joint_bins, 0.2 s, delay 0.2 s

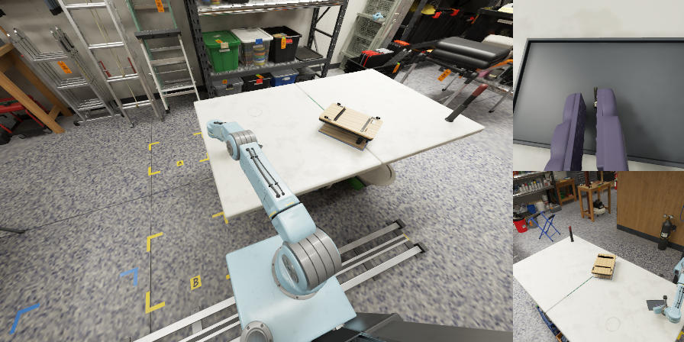R joints -7 79 9 41 -93 130 -86, 672 -19 21, -44 -69 -57, -84 54 0, 10. Torso joints 464. Base. Camera 11 159 686, 59 -21 -78, -34 -94 0

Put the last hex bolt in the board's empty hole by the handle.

128 128 128 128 128 128 128 37 128 128 128 128
